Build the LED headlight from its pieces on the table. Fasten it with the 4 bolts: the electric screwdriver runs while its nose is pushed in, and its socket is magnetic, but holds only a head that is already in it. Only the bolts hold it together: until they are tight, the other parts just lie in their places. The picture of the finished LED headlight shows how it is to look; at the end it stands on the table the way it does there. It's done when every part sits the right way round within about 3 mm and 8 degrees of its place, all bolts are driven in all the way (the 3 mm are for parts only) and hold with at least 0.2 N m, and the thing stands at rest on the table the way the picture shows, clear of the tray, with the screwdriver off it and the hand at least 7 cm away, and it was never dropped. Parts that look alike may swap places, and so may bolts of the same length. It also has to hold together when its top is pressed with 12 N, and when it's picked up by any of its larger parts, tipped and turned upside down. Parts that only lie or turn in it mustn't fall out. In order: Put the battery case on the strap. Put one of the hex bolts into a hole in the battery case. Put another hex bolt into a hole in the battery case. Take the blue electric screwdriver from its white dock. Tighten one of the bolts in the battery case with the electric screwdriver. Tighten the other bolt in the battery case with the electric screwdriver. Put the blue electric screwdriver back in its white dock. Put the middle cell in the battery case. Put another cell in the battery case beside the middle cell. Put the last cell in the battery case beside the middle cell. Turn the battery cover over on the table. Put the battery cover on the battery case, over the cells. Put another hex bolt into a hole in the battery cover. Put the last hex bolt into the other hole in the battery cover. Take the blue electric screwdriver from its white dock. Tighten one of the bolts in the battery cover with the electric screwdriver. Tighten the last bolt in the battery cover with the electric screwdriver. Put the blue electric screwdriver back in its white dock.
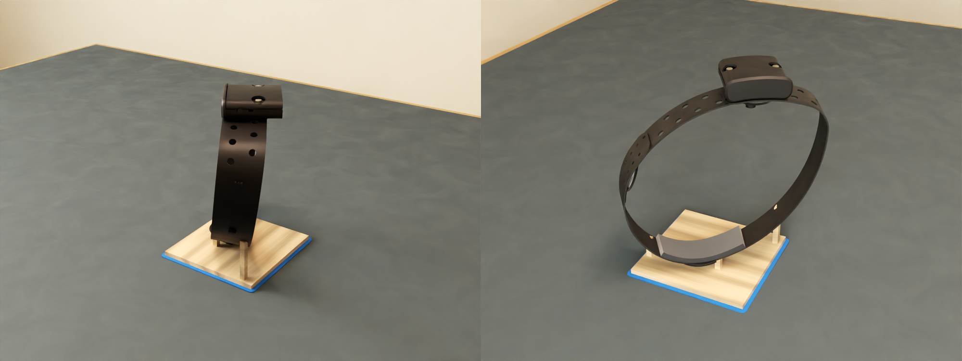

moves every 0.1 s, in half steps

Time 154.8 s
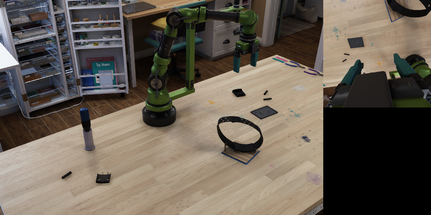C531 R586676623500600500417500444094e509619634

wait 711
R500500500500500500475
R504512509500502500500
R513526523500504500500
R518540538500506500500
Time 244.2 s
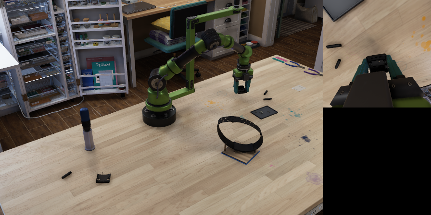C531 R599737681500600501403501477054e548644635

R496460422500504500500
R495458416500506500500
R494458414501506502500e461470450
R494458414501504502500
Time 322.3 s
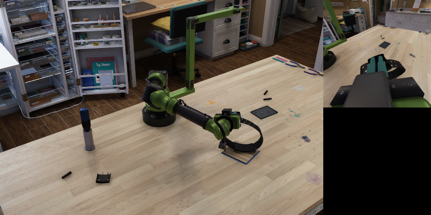C531 R565699564536529589593483467010e485672562

hold
hold
hold
hold
hold
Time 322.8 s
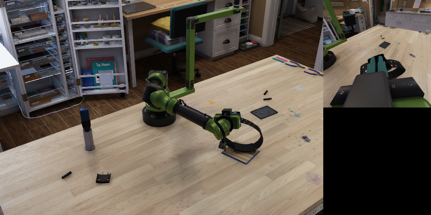C531 R565699564536529589593483467010e485672562

hold
hold
hold
hold
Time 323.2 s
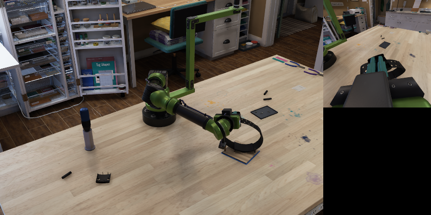C531 R565699564536529589593483467010e485672562

hold
hold
hold
hold
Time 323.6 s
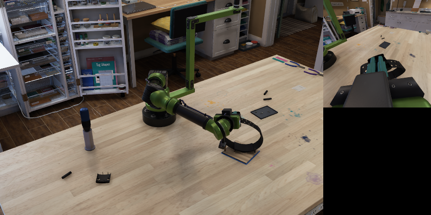C531 R565699564536529589593483467010e485672562

hold
hold
hold
hold
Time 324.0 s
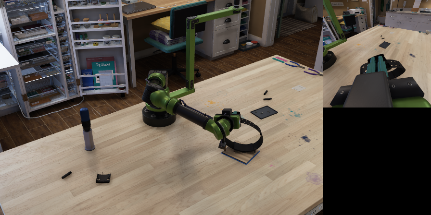C531 R565699564536529589593483467010e485672562

hold
hold
hold
hold
hold
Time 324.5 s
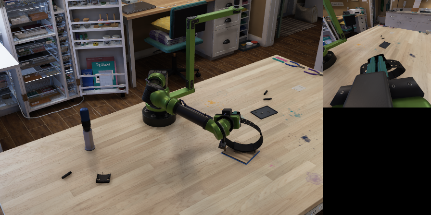C531 R565699564536529589593483467010e485672562

hold
hold
hold
hold
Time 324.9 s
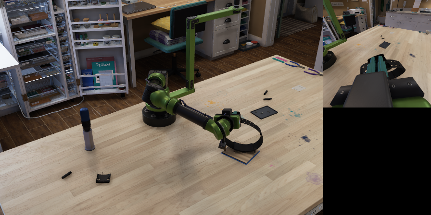C531 R565699564536529589593483467010e485672562

hold
hold
hold
hold
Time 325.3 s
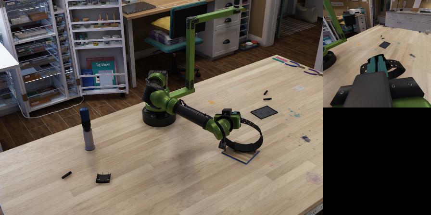C531 R565699564536529589593483467010e485672562

hold
hold
hold
hold
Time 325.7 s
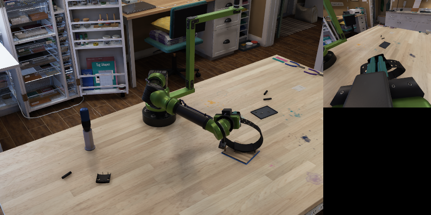C531 R565699564536529589593483467010e485672562

hold
hold
hold
hold
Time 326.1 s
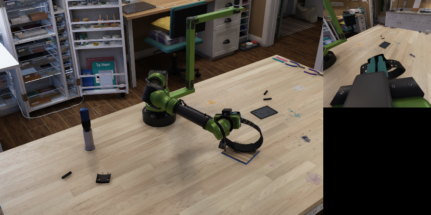C531 R565699564536529589593483467010e485672562

hold
hold
hold
R500494500
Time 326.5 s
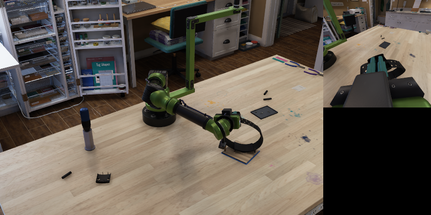C531 R565699564536529589593483467010e485672562

R500486500
R500478500
R502474499
R502476499
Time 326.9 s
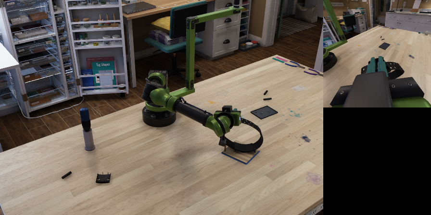C531 R566694564537529589593483467010e485670563

R501480502
R501488502
hold
hold
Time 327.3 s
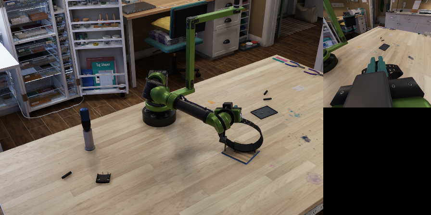C531 R566692564536529589593483467010e486669563

R500500500
hold
hold
hold
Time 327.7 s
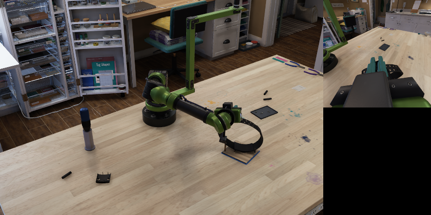C531 R566692564536529589593483467010e486669563

hold
hold
hold
hold
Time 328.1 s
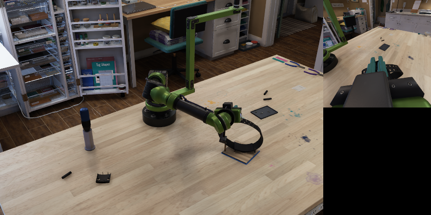C531 R566692564536529589593483467010e486669563

hold
hold
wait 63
R500500500501502502540
R501498497501512506540
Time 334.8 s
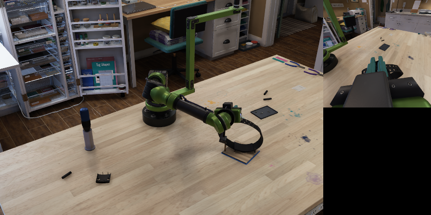C531 R566692564537529588593483467010e485669563

R500496496500522513540
R501494493499532521540
R502492490499540525540
R503490488499548529538
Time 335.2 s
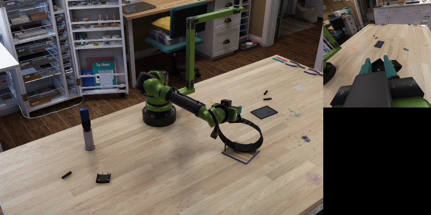C531 R566690563551535578584496447045e478660568

R503490488499552534500
R501492488497552535500
R501494488495552536500e502404579
R501494488498552537500e532394595
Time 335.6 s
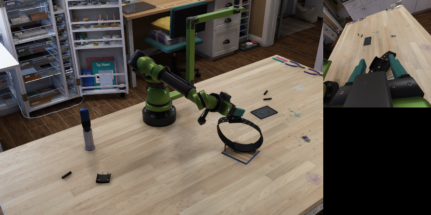C531 R567689560566553554556513418069e473641582

R500494491498552537500e554402603
R500492491499552536500
R498494492501552535500
R499498494502552537500
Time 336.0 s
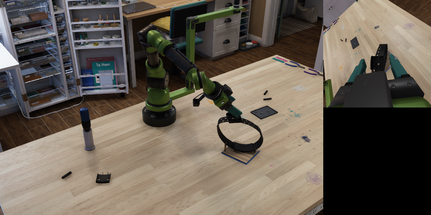C531 R566687558565571527514523404069e483625602

R500498496505552538500
R498500496508554536500
R496502497509554533500
R497504499509554533500
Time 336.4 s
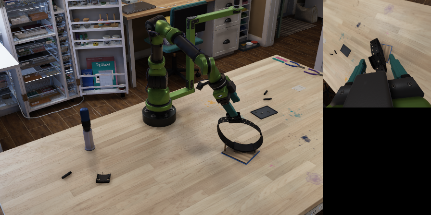C531 R566688557550586508469526409069e490620613

R498504501511554532500
R499508503515554531500
R500510504514556529500
R499512507514556529500
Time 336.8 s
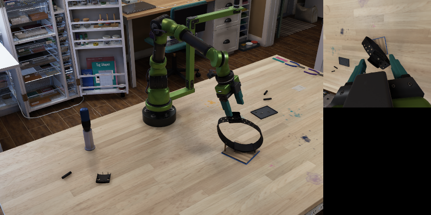C531 R566689558530595500430522432069e496620613

R499514507513556527500
R501518506512558525500
R502522508509558522500
R502522508507552519500
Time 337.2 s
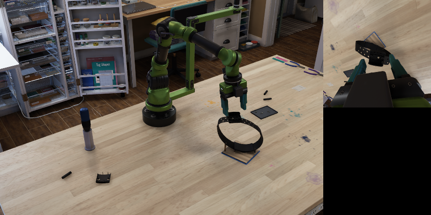C531 R566693559510599500405510470069e502622610

R503520507505546515500
R503518507502536513500
R503514505500524509500
R501508502500512504500
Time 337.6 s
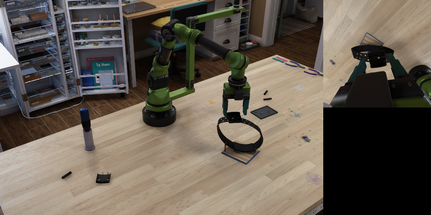C531 R566697561500600500400500497069e506624608

hold
hold
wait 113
R500500500500500500493
R502508499501500497500
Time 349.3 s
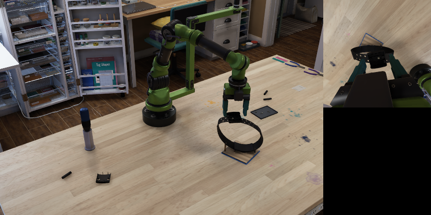C531 R566697561500600500400500499069e506624607

R503516501
R501518502501500497500
R501516502503498496500
R500516500
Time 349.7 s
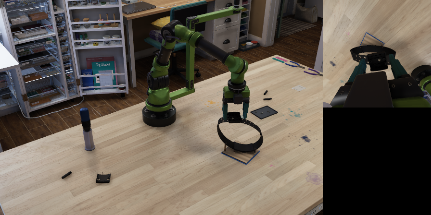C531 R567701561502600502400502498068e506624607

R500514500499500498500
R500510500
R500508500
hold
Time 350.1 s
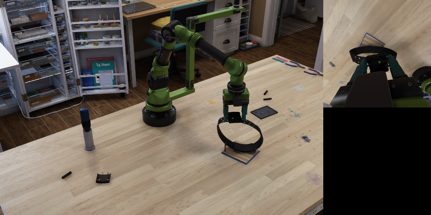C531 R567703561503600501400503498062e506625607

hold
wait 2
Re507500505
hold
hold
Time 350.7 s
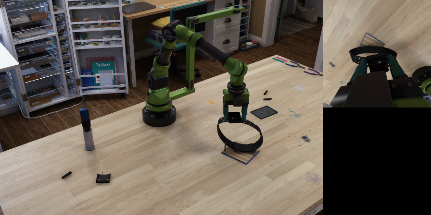C531 R567703561503600501400503498062e507624607

hold
R500500500
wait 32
R500500500500500500487
hold
hold
hold
hold
